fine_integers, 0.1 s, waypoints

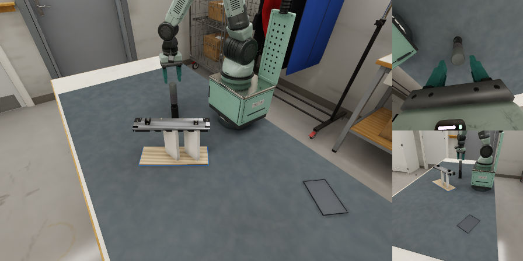R 279 -178 1007, 0 0 -100, 97 -25 0, 56. Camera 703 676 1482, -42 -64 -65, -84 55 0
27903,-17773,100666,-24846,-19153,-27,5589

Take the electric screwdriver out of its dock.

27919,-17770,98747,-24859,-19236,-4,5589
